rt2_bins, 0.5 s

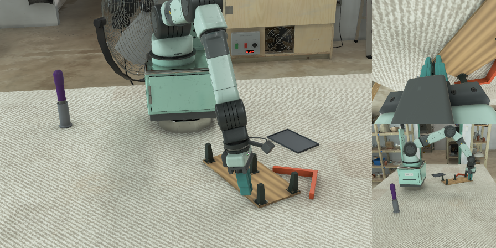R 552 156 44, 6 17 -98, -95 32 0, 11. Camera 1819 -6 840, -91 0 -42, 3 100 -4

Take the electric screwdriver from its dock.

0 118 52 151 158 135 113 226
